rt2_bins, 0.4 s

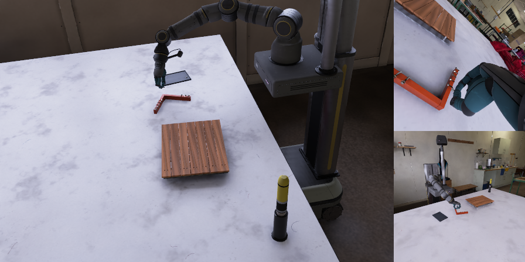R 615 -23 823, -1 9 -100, 49 87 7, 0, tips 15 33 90, 16 43 92, 6 38 53. Base. Camera 687 1652 1802, -10 -80 -59, -98 17 -6

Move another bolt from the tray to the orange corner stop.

0 130 133 124 127 124 133 253 128 128 128 128 128 128 128 128 128 128 128 128
